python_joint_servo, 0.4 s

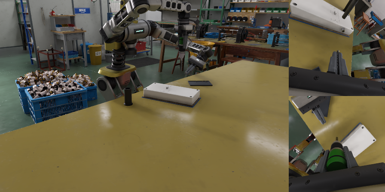R joints 125 12 -108 88 -56 83 8, 417 -5 276, 0 0 -100, 87 -50 0, 36. L joints 56 44 -65 85 -58 78 -61, 418 99 89, -33 -77 -55, -93 16 33, 2. Torso joints 351. Base. Camera 976 -1280 490, -51 78 -36, 84 54 0
right.servo_j([2.178, 0.209, -1.882, 1.535, -0.973, 1.455, 0.148])
right.gripper.move(0.036)
left.servo_j([0.971, 0.763, -1.130, 1.484, -1.010, 1.354, -1.068])
left.gripper.move(0.002)
torso.move(0.351)
base.move(0.000, 0.000, 0.000)

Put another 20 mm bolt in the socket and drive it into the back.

right.servo_j([2.195, 0.204, -1.897, 1.534, -0.955, 1.445, 0.140])
right.gripper.move(0.027)
left.servo_j([0.673, 0.688, -0.949, 1.534, -0.836, 1.064, -1.434])
left.gripper.move(0.000)
torso.move(0.350)
